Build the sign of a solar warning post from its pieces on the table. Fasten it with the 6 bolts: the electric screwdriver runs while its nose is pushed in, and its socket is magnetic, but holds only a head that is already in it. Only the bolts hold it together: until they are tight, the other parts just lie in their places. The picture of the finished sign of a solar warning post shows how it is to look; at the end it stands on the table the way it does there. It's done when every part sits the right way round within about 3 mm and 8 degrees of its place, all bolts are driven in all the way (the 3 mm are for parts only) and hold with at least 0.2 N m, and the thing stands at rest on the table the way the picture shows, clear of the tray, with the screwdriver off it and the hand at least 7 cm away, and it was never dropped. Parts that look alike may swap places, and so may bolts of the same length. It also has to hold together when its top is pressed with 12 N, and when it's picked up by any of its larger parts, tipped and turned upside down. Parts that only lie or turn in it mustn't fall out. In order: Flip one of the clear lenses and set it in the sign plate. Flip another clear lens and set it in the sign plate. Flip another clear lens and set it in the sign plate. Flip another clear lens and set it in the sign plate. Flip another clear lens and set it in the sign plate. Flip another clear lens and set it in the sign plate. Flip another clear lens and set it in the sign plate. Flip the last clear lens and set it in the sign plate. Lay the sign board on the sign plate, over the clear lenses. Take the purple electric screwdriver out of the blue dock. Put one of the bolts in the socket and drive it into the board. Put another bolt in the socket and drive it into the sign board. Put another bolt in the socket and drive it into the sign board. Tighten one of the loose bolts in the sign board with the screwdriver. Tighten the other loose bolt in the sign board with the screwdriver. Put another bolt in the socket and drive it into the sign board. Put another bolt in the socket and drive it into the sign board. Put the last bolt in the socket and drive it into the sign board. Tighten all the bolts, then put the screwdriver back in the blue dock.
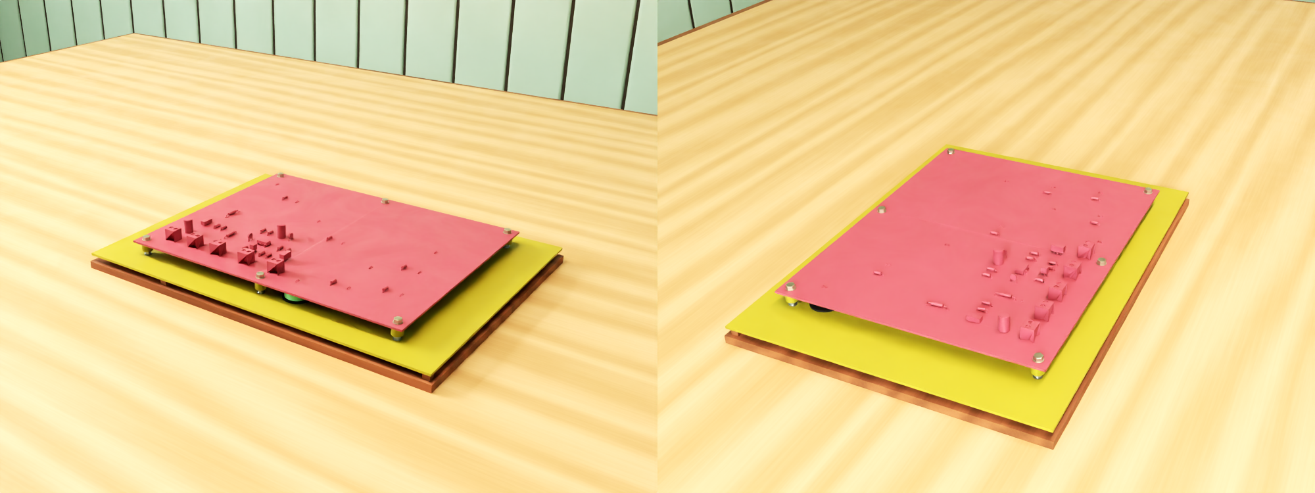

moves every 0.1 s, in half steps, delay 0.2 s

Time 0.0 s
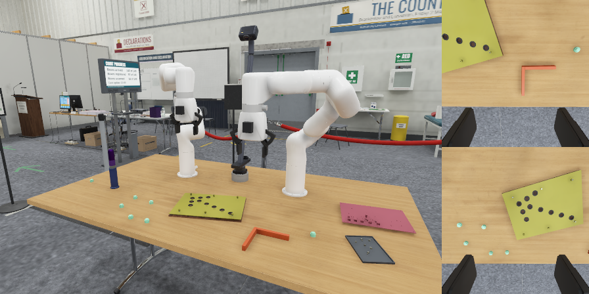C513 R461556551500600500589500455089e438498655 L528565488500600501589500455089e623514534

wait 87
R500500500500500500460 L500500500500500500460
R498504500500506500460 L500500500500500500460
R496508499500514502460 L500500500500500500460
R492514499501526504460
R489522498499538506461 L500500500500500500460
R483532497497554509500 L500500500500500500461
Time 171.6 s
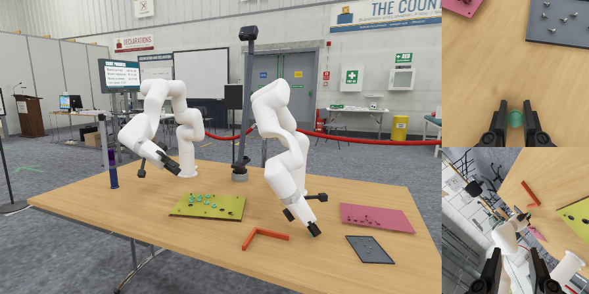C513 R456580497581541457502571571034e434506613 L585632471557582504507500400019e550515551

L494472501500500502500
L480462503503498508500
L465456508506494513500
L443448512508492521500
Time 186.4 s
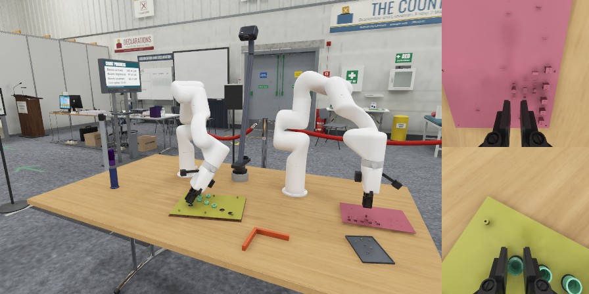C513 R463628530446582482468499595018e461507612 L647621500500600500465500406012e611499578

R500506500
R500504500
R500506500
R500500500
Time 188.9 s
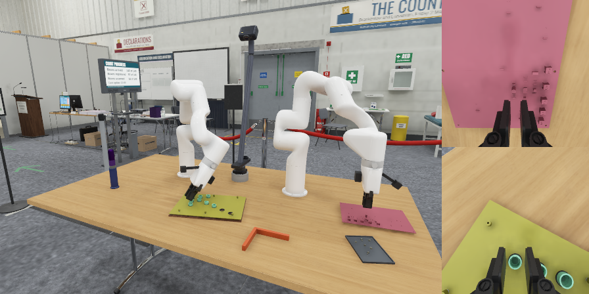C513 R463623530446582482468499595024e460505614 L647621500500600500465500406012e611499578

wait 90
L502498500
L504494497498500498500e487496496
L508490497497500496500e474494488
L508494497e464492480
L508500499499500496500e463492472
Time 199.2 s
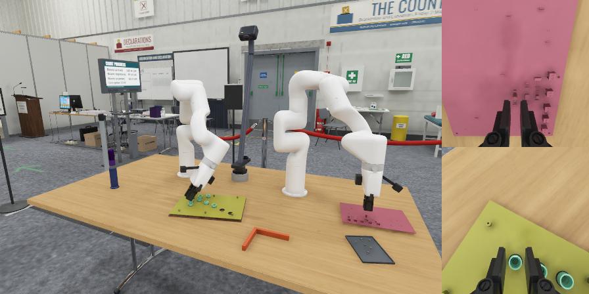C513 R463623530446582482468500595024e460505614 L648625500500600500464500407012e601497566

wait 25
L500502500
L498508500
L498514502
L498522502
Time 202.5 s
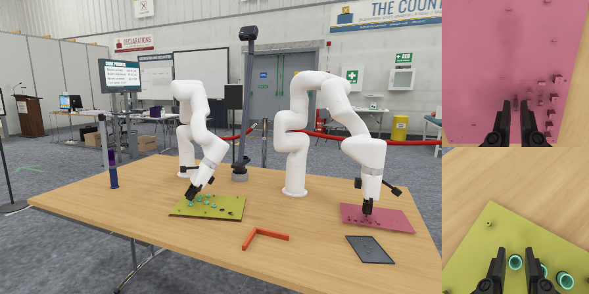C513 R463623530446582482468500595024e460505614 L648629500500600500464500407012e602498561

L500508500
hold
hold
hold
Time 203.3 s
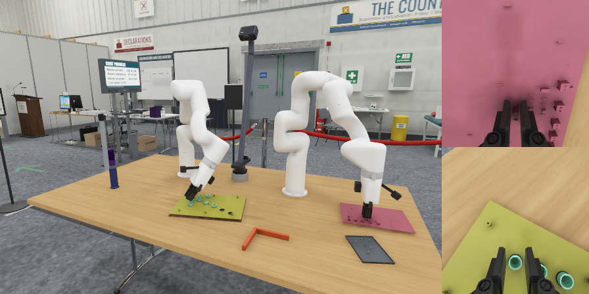C513 R463623530446582482468500595024e460505614 L648632500500600500464500407009e602499559

hold
hold
hold
hold
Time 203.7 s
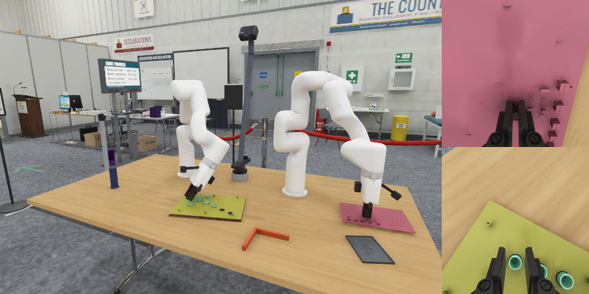C513 R463623530446582482468500595024e460505614 L648632500500600500464500407007e602499559

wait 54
R498496500 L500496500
R496490501500502500528 L500492502
R488480500500504500500 L502480500
R476474500502506498500 L502468500
R459462499504510497500 L500450498
R443450500504514497500 L498438498
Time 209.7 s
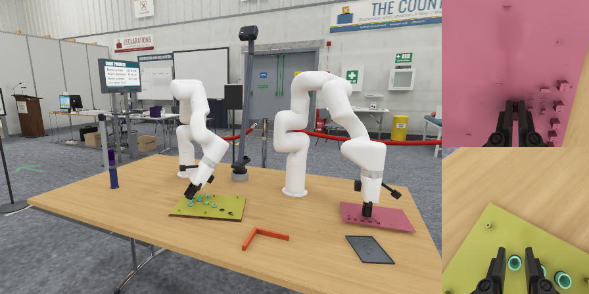C513 R462621531446582483470500595026e459504616 L648629500500600500464500407007e602498563

R433442499503518495500 L493432493500504500500
R421440502505520493500 L483432487500510500500e480498550
R414436505507522493500 L472440478500518500500
R414434507505522493500 L463458472502526498500
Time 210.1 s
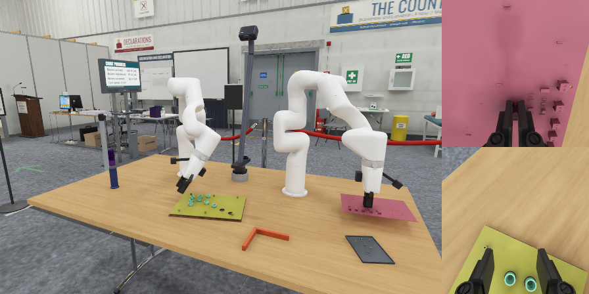C513 R448609531447584492481498598052e454501622 L646615499500600499462499408007e599497575

R417438512505520493500 L451478466502532498500
R414440517505520493500 L442486459502536498500
R408442520505522493500 L436490456502538500500
R408444520505524491500 L432490457500540500500
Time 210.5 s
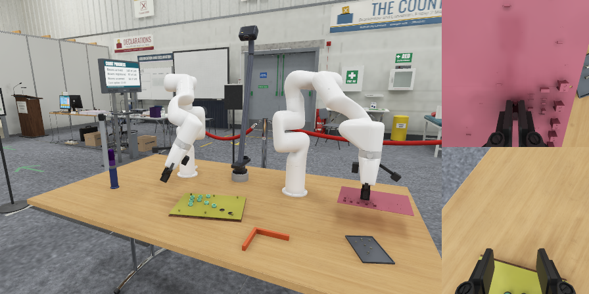C513 R432598533450587501494495600052e449499628 L639609494501600500446500416007e597497577

R409452526504524489500 L428486462500540500500
R410458532502522489500 L425480466500540500500
R407460538502524489500 L424478469500540498500
R413462539502522487500 L426480472500538500500
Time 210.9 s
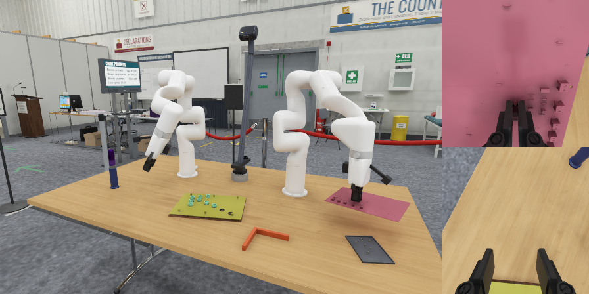C513 R411586538459590512511493599052e445498633 L622606485502600500422501437007e597497576

R412460542500524488500 L423486475500540500500
R417466547498524488500 L423490477500540500500
R416470555498524486500 L417494480500542500500
R417472559496524487500 L422496481500540498500
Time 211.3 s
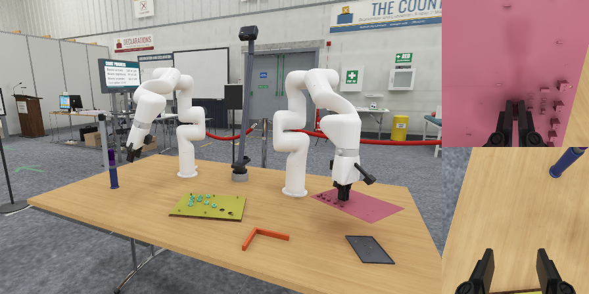C513 R396579545467593517525491596052e443498636 L609603480502600499409501458007e596497576

R421478562496522487500 L423498487500538500500
R424484568494522487500 L419502492500540500500
R424488574491524485500 L418500496500540500500
R430494575489522486500 L419498500500540500500
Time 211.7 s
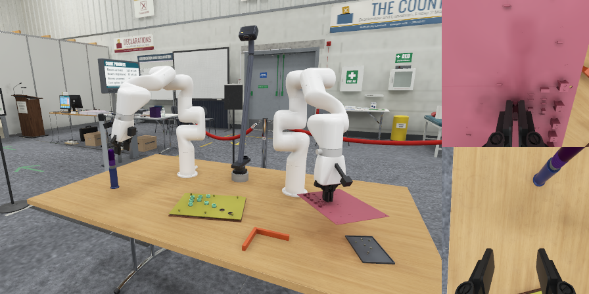C513 R379574558479596519539491592052e441497641 L593603477502600499401502485007e595497573

R433500581488522488500 L416496505500540500500
R436500586486522490500 L416496508500540500500
R442510587488522490500 L417500514500538500500
R446512585486520490500 L420500516500538500500
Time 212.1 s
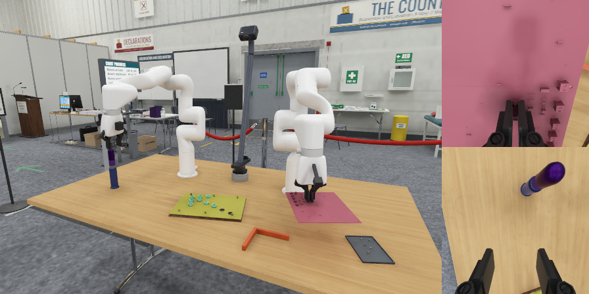C513 R365573574491599513553494585052e440497647 L575603477502600498401502514007e594497572

R455516579486518492500e498502533 L416500521500540500500
R463512565487514494500 L413500525502540500500
R475508545489510498500 L416500529500540500500
R485506531494508499500 L418500532500540500500
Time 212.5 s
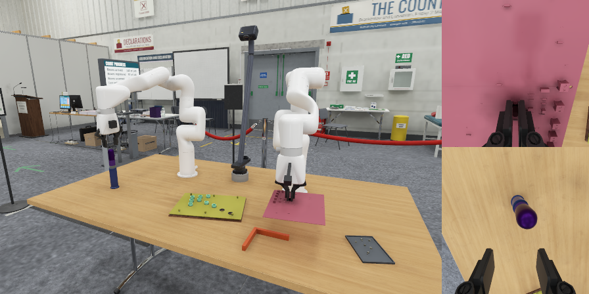C513 R354575590499600504564498577052e439497652 L559603480502600498409503541007e593497571

R491500518 L421498536500540500500
R497502507 L420498540502540500500
L420500544502540500500
R500498500500500500500 L423504548500540502500
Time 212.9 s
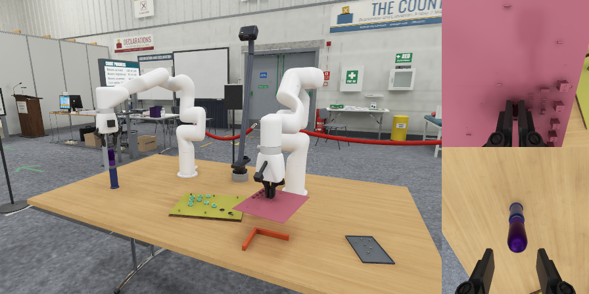C513 R352576596500600500567500574052e440498654 L540603488502600498426503568007e591497571

L424508552500540502500
R500500500 L430514553500540500500
L431522557502540500500
L431526557500540502500
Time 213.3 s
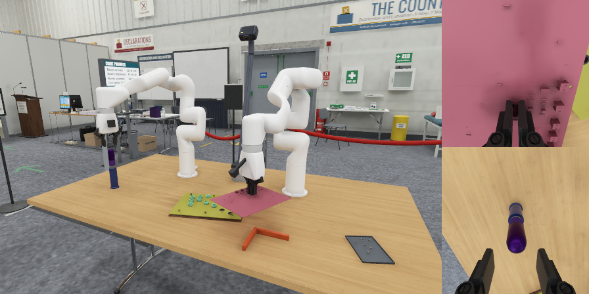C513 R352576596500600500567500574052e440498654 L526604497501600498445502584007e589497570

L435530560500538502500
L439528567500540502500
L444526573502540500500
L446522574500540500500
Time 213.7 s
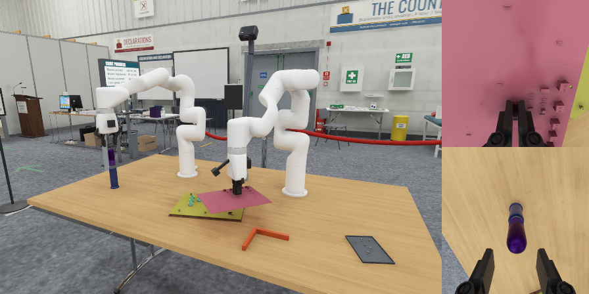C513 R352576596500600500567500574052e440498654 L511610511500600499474501597007e585498567

L448522576500540500500
L453524577500538502500
L463526565502532502500
L469528558502526500500
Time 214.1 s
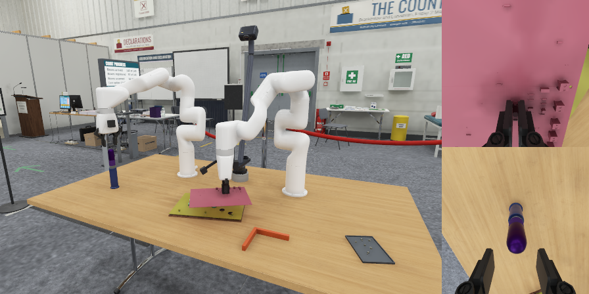C513 R352576596500600500567500574052e440498654 L501615526500600499502501600007e582498566

L479532540500518500500
L482536527500512502500
L490536514500508502500
L497528505
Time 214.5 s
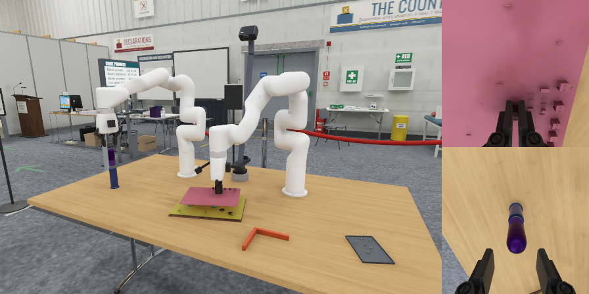C513 R352576596500600500567500574052e440498654 L496620535500600500516500599007e577500563

L500518500
L502514500
L500508500
hold
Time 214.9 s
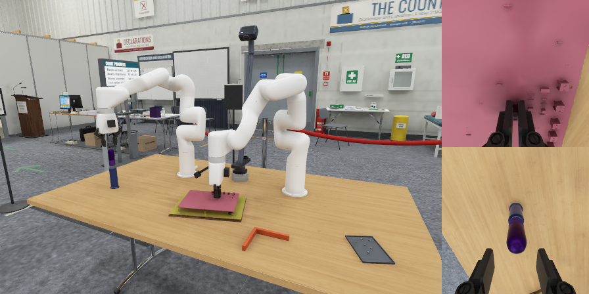C513 R352576596500600500567500574052e440498654 L495626536500600500519500598007e574501560

hold
hold
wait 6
L498500498
hold
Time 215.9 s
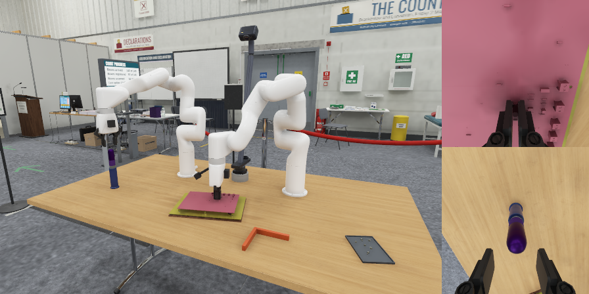C513 R352576596500600500567500574052e440498654 L495627536500600500519500598007e574501560

L498502498
hold
L500502500
L500502500
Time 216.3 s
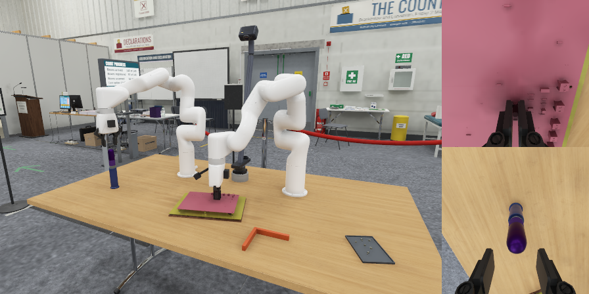C513 R352576596500600500567500574052e440498654 L495627536500600500518500598007e573501559

L500504502
L500504502
hold
L500502500
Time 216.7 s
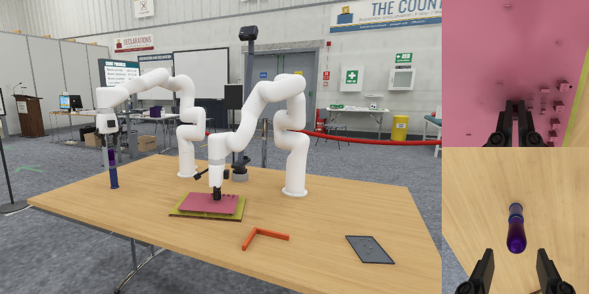C513 R352576596500600500567500574052e440498654 L495628536500600500518500598007e573501559

L500504500
L500504500
L500504500
L500500500
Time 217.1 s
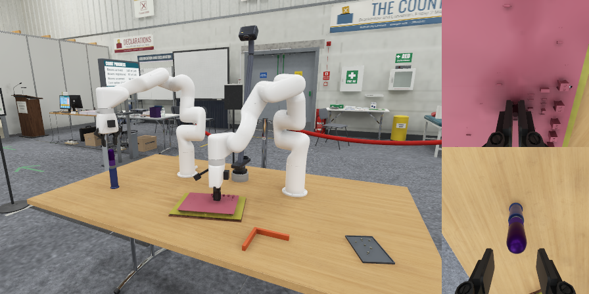C513 R352576596500600500567500574052e440498654 L495628536500600500519500598007e573501559

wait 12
L502500502
hold
L502500502
hold
hold
hold
hold
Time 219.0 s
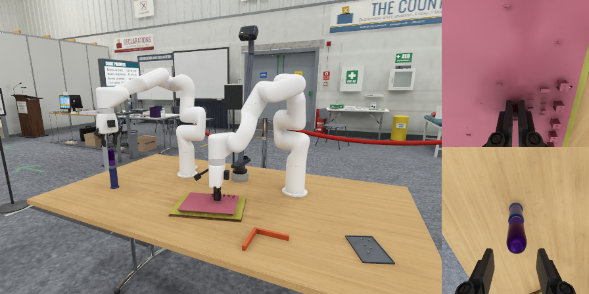C513 R352576596500600500567500574052e440498654 L495628536500600500519500598007e573501559

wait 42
L500500500500500500514
L500500500500500500503
hold
hold
hold
hold
L500500502
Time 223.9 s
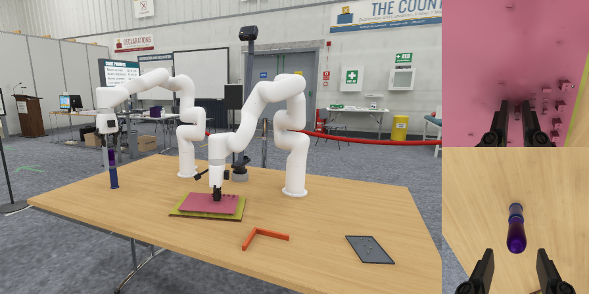C513 R352576596500600500567500574052e440498654 L495628536500600500519500598021e573501559

L500498502
L500490500
L502480498500498500500
L505468495500494500500
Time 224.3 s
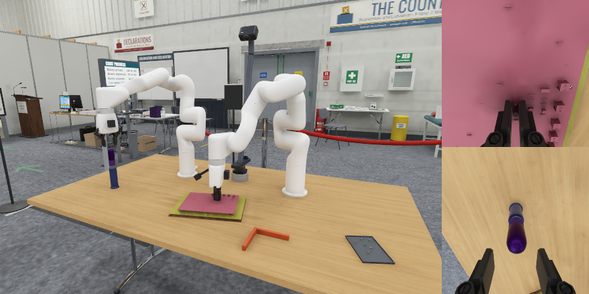C513 R352576596500600500567500574052e440498654 L495628537500600500519500598009e573501560

L514460487500484500500
L529454479500474500505
L547450465502460500500
L560450457502450500500
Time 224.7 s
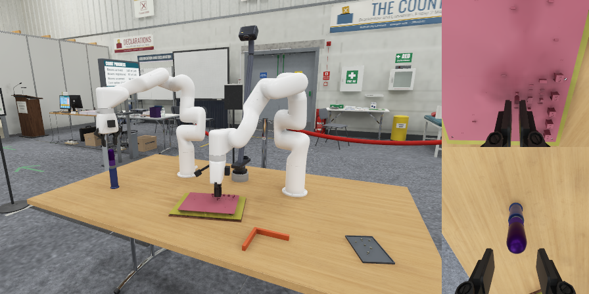C513 R352576596500600500567500574052e440498654 L497621535499600500512501599009e579499565

L570458449502440498496
L578462444500432498500
L583464439500426500500
L581468439500428500500
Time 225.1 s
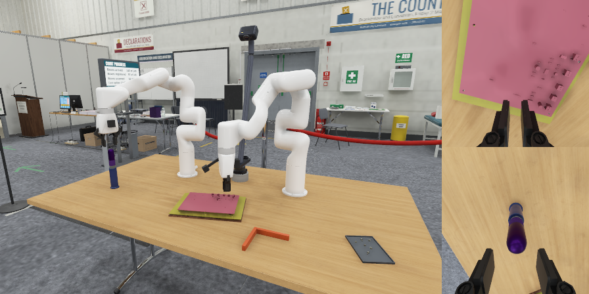C513 R352576596500600500567500574052e440498654 L510611526500600500474500597012e590497574

L586474434502428500500
L585480439502430500500
L587490438500428500500
L587496438500428498500
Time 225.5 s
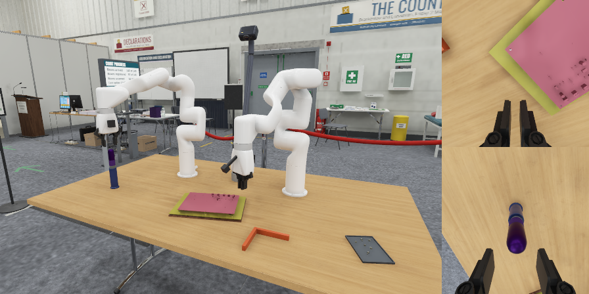C513 R352576596500600500567500574052e440498654 L527605513499600500430499571011e595497581

L590500436500428498500
L586500436500430498500
L586498434500428500500
L586498436500428500500
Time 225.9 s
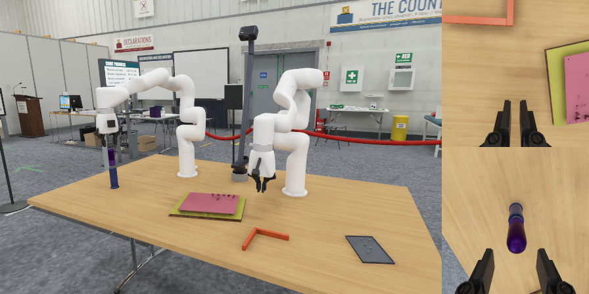C513 R352576596500600500567500574052e440498654 L547604499499600500402499521011e596498582

L586498434500428500500
L586498434500428498500
L588498436500430498500
L593500437500430498500
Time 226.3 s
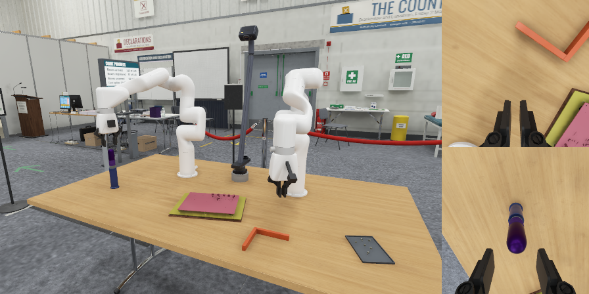C513 R352576596500600500567500574052e440498654 L562604487499600501403499476011e594497577

L595502437500426500500
L587504440498430500500
L591508438500428498500
L589510438500430498500
